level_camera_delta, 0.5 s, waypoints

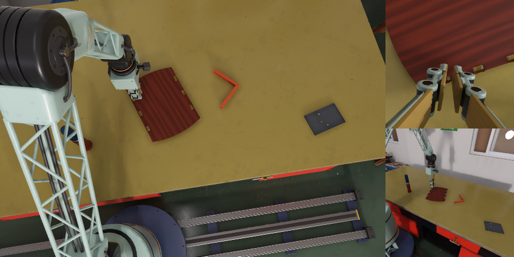R -236 1148 509, 1 100 0, 1 0 -100, 11. Base. Camera 1235, -1 95 30, 100 1 0

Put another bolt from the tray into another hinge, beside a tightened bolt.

R500500500500500500500 B501492500
